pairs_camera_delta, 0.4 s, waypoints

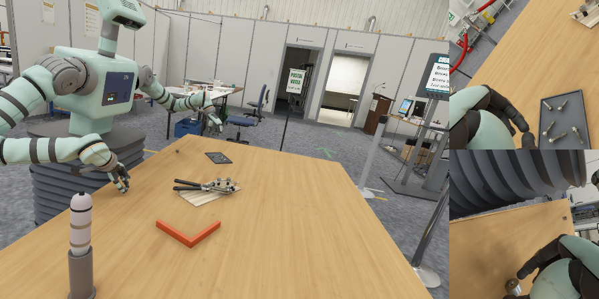R -341 130 873, 30 90 30, -2 -31 95, 14, tips 13 21 104, 13 58 106, 5 37 62. L -52 -71 1316, -14 94 30, -88 -26 39, 0, tips 15 -32 90, 15 -47 91, 6 -37 62. Base. Camera 449, 14 -94 -30

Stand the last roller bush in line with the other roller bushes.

R: position x=-3 y=+3 z=+1 rotation rx=+0.0 ry=+5.8 rz=-18.4 grip=+1 thumb thumb_x=+0 thumb_y=+0 thumb_z=+0 index index_x=+0 index_y=-1 index_z=+0 middle middle_x=+0 middle_y=+0 middle_z=+0 | L: position x=+0 y=+0 z=+0 thumb thumb_x=+0 thumb_y=+0 thumb_z=+1 index index_x=+0 index_y=+0 index_z=+0 middle middle_x=+0 middle_y=+0 middle_z=+0 | base forward=+0 left=+0 turn_left=+0.0
